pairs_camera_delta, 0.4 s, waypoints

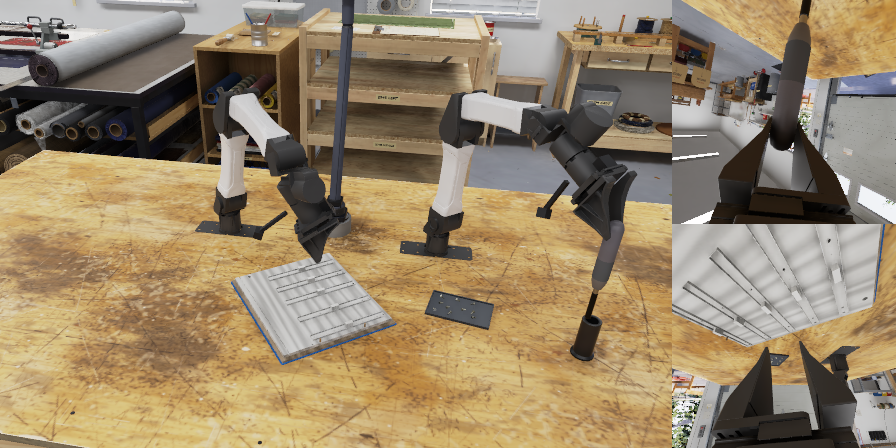R -48 73 1279, 50 76 41, -12 -41 91, 39. L 517 15 1012, 42 79 -44, 88 -23 42, 31. Camera 798, 2 -87 -49

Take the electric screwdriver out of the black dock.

R: position x=-11 y=-44 z=+5 rotation rx=+3.8 ry=+18.4 rz=-18.5 grip=+8 | L: position x=-93 y=-1 z=-23 rotation rx=+1.0 ry=+13.8 rz=+7.8 grip=-5
